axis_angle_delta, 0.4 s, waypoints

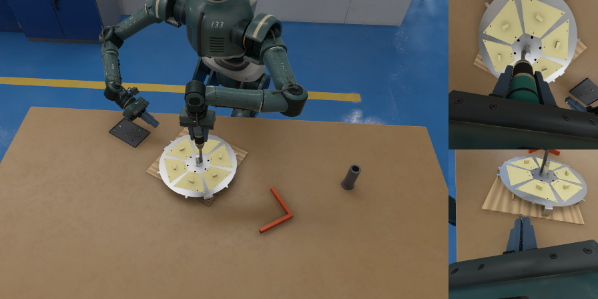R 415 -44 70, -7 89 -45, 92 24 32, 2. L 448 207 191, 0 0 -100, 43 -90 0, 36. Base. Camera 1065 728 1173, -50 -34 -80, -56 83 0

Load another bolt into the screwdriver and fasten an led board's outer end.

right position: -1.1 2.3 0.8; rotation: 0.45 0.84 -0.29 23.5; gripper: 0.0
left position: 0.0 0.0 -0.3; rotation: -0.18 0.98 0.02 0.2; gripper: 2.2
base: 0.0 0.0 0.0
